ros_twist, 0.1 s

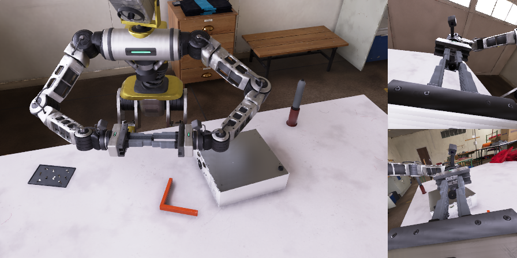R 470 59 987, 0 100 0, 100 0 -1, 17. L 470 83 988, 0 -100 0, -100 0 0, 29. Base. Camera 1261 209 1710, -76 0 -65, -1 100 0

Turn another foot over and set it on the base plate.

right_twist: {linear: {x: 0.000, y: 0.000, z: 0.000}, angular: {x: 0.00, y: 0.00, z: 0.00}}
right_gripper: {position: 0.009}
left_twist: {linear: {x: 0.000, y: -0.006, z: -0.001}, angular: {x: 0.00, y: 0.00, z: 0.00}}
left_gripper: {position: 0.029}
cmd_vel: {linear: {x: 0.000, y: 0.000}, angular: {z: 0.00}}
